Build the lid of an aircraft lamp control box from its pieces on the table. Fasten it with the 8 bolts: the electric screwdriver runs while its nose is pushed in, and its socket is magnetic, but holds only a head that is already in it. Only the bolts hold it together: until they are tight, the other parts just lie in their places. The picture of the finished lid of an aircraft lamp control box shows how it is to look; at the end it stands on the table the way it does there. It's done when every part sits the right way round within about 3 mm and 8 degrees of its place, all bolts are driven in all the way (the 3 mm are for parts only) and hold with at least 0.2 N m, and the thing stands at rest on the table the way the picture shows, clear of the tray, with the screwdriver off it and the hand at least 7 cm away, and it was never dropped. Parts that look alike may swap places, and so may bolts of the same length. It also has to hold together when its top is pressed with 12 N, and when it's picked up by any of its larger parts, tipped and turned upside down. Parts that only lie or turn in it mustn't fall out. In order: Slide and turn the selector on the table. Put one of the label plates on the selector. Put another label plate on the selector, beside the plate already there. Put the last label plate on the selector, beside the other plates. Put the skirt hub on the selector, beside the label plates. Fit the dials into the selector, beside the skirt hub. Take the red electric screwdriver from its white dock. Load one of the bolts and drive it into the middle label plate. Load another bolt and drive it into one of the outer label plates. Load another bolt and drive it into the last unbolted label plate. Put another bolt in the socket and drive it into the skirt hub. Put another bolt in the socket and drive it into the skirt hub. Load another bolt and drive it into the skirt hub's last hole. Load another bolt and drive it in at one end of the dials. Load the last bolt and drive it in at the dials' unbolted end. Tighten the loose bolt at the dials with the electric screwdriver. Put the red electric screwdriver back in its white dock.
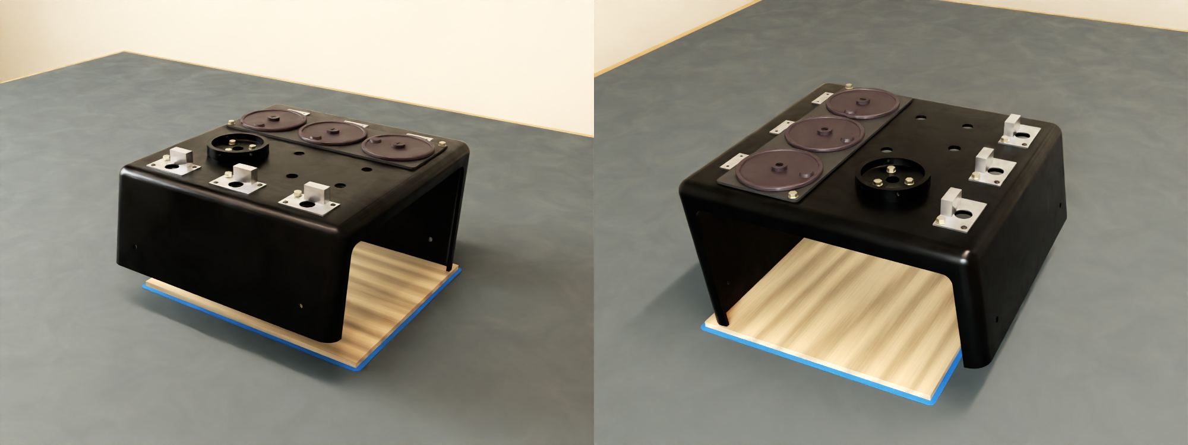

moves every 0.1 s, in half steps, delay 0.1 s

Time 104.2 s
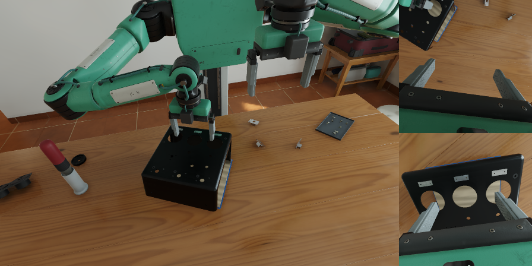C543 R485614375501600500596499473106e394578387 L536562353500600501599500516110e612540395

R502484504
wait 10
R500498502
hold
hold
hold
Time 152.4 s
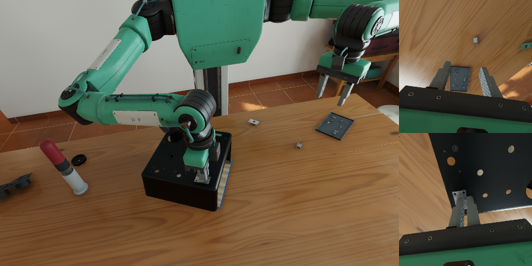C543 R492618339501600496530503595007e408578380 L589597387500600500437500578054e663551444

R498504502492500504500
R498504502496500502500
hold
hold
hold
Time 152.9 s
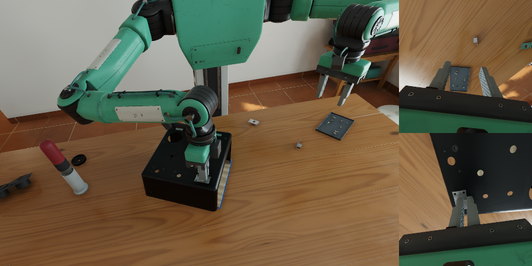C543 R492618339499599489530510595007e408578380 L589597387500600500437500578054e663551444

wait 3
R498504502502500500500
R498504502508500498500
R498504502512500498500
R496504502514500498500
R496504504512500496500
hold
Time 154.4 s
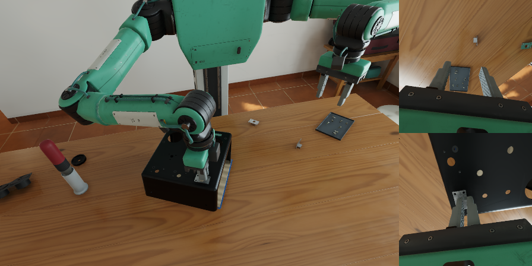C543 R492618339502600499529500596007e408578380 L590597387500600500437500578054e663551444

R498502502
R498500502500500500514
R498500502500500500512
hold
R498498502
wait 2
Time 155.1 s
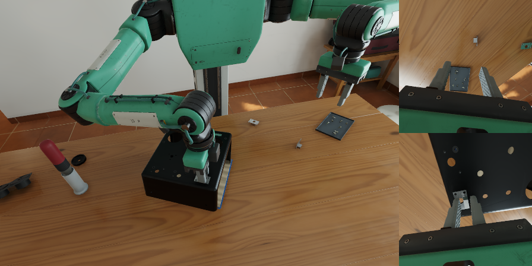C543 R492618339501600500529500596019e408578380 L589597387500600500437500578054e663551444

hold
hold
hold
hold
hold
hold
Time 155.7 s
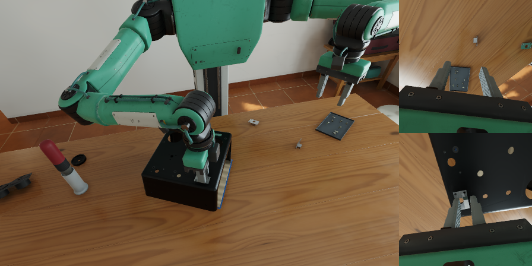C543 R492618339502600500529500596019e408578380 L589597387500600500437500578054e663551444

hold
hold
hold
hold
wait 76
R498494502 L498502502500502500500
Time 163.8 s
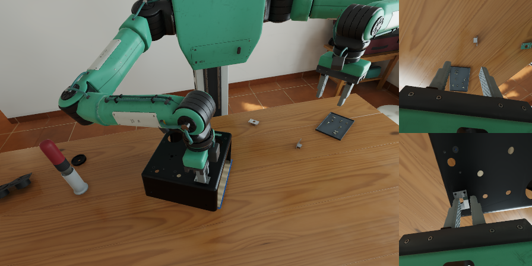C543 R492618339502600500529500596019e408578380 L589597387500600500437500578054e663551444

R498488502 L498506504500508500500
R496476502 L496514506500516500500
R494460504500504500500 L494524508500524500500
R472454510500512500500 L490534510500532500500
R436462519500526500500 L486544510498542500500
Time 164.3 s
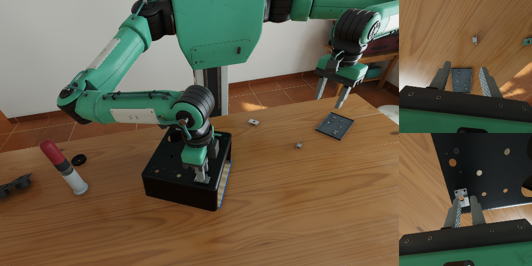C543 R491614339501600500530500595019e408577379 L589600388500600500445500584054e663552444

R408472527500538500500e424486535 L484550512498548500500
R396476531502542500500 L482552514500550500500e496518494
R396478533502542500500 L484552512500550500500
R400478531502544500500 L486550510500550500500
R400482531502544502500 L488554512500550500500
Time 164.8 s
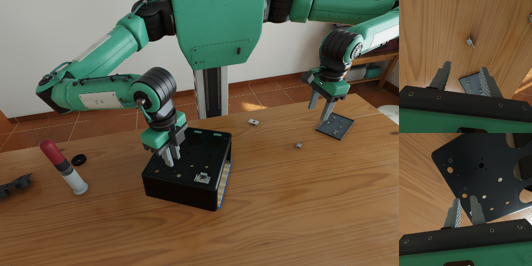C543 R469606345501600499558500581019e389572389 L585613390499600500484500599054e662557443

R400480529500542502500 L488552510500550500500
R398480529500542500500 L488552510500550500500
R398480529502542500500 L488550510500550500500
R398478527502544500500 L488548510498550500500
R402478527500544502500 L486550512500548500500e492514488
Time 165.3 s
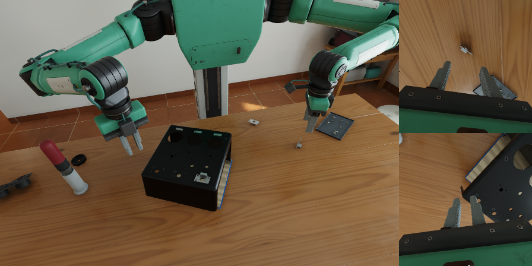C543 R443601352501600499585499553019e370567407 L582627392500600501529500596054e661563442

R408480525500540502500 L488546510500544500500
R416482523500536500500 L490540508500538500500
R430486519500530500500 L492530508500530500500
R452490516500522502500 L496518506500518500500
R474494510500512502500 L500510504500510502500
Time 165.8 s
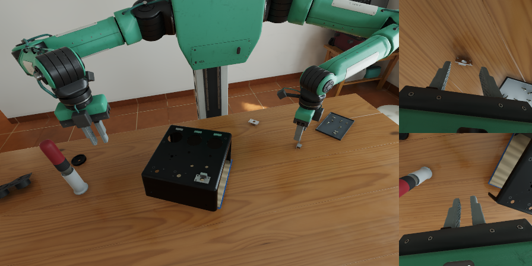C543 R420597358501600499598500521019e358559426 L579638394500600501562500578054e659567439

hold
hold
R500498502
hold
hold
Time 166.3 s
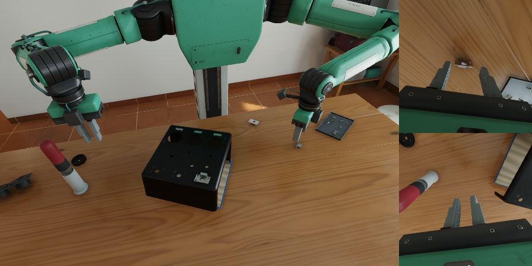C543 R417596359500600499599500516019e356558429 L579640395499600501566500575054e659567440

hold
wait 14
L500502500
L502508498
L504516496498500498500
L506524494
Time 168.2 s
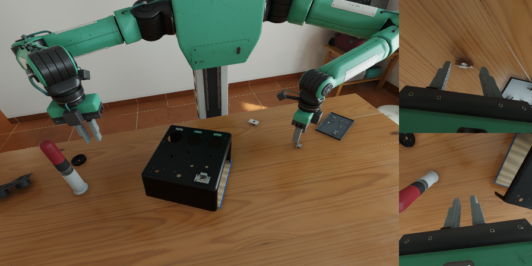C543 R416596359500600499599500516019e356558429 L579641394499600501566500576054e659568439

L506532494
L504538496
L500532500
L500522502
L502512502
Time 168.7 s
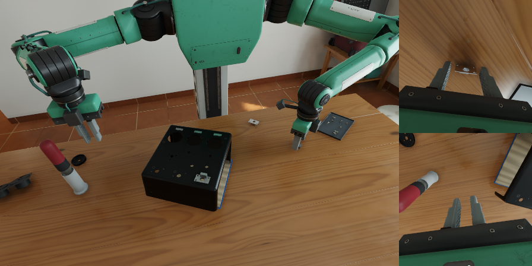C543 R416596359500600499599500516019e356558429 L580649393500600500566500576054e657571439

L500508504
hold
L500500502
hold
L502498502500500500460
L500498502500500500460
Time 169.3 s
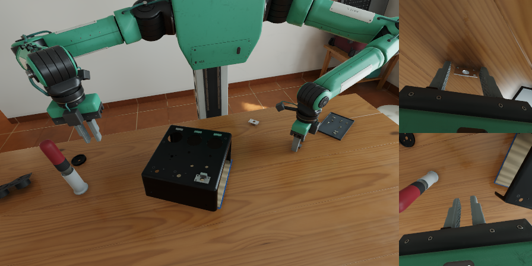C543 R416596359500600499599500516019e356558429 L580651393500600500566500576054e657572439

L500498502500500502460
hold
hold
hold
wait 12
R502498502500500500503
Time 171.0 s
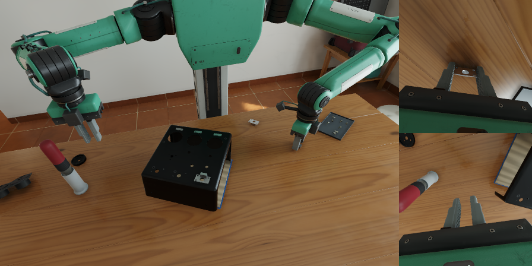C543 R416596359500600499599500516019e356558429 L580651393499600500566500576039e657572439

R508498502502494498500 L500496502
R514496502504488496500 L500492502
R530496502506474492500 L500482500
R546494504510460488500 L502474500
R556494507512450484500 L498460498500504500500
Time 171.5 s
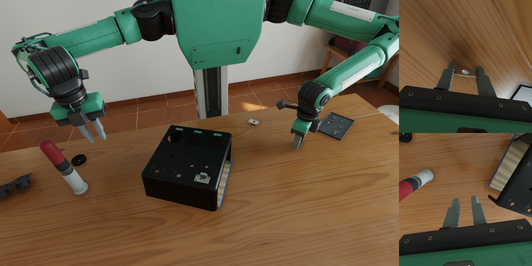C543 R421596359504600503596495529022e357559427 L580648393499600500566500576039e658572439

R562496507512444482500 L492448496500512502500
R564496505510440478500 L476440490500526506500
R564492503508442476500 L460438486500538508500e488472470
R564490505508442474500 L450438482498546510500
R562490507506442472500 L448438480498548512500
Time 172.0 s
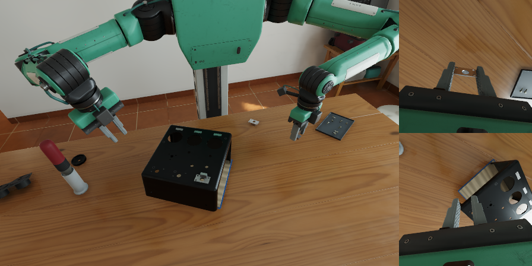C543 R437595360517597518567476570022e364564416 L574635390495600500580504560039e657566436

R564492509504444470500 L450440480498548512500
R566488507502446468500e532518458 L448440480496548512500
R568488507500446468500 L448440480494548514500e478482464
R564490505500446466500e536524460 L450442480494548514500
R564490505498448464500 L450440478492548512500
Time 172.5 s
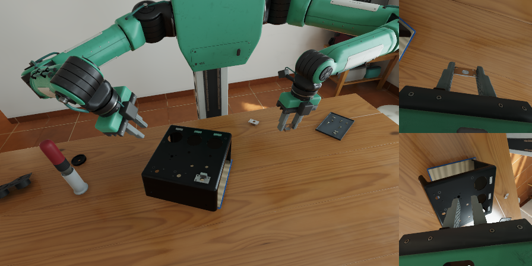C543 R453593361530590533516462591022e372570405 L560619384484599501597515520039e652561427

R562490507496448462500 L450438480492548512500
R564494507494450460500 L450440480492548512500
R564490501494452458500 L450436478490548514500
R566490501492454458500 L450438478488548514500
R566490503492454456500 L448438478488546514500
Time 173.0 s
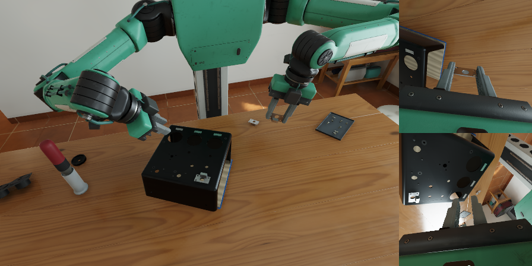C543 R470590361542578546461470587022e382577397 L547603378474597503594526476039e645556418

R564490505490456454500 L448440478486546512500
R562488505488458454500 L450442480486544512500
R562488505486460452500 L456448484488540512500
R564488505486462450500 L464456488490532510500
R566490505486464450500e554534483 L474468492492524508500
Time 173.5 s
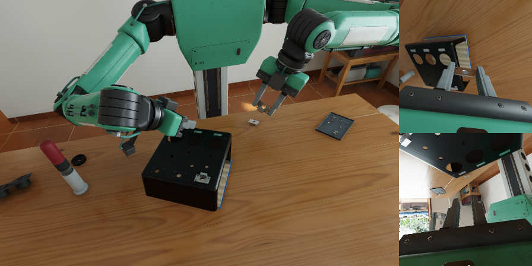C543 R486588362551564557424503565022e395587391 L534589372465594504573530439039e637553410

R564488505484466450500 L484478496494514506500
R564488505482468448500 L492488500496508504500
R562488505483470446500
R562486503483472446500
R562488503481474444500
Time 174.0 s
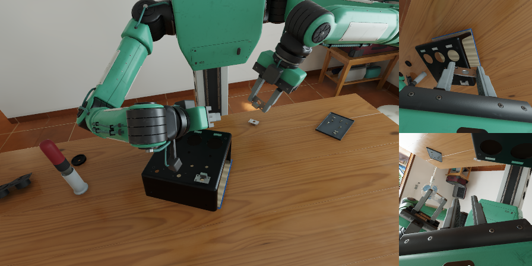C543 R502586362559546566421548537022e409596387 L531585371463593504566530431039e634552408

R562488505481476444500
R562490505481478444500
R560488505481482446500e562528499
R554490503482486450500
R538492502486490464500
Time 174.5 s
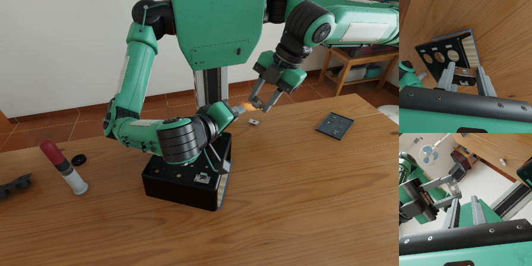C543 R518583362564528572450586512022e426606386 L531586371463593504566530431039e634552408

R526494502490494476500
R512496504494498488500
hold
hold
hold
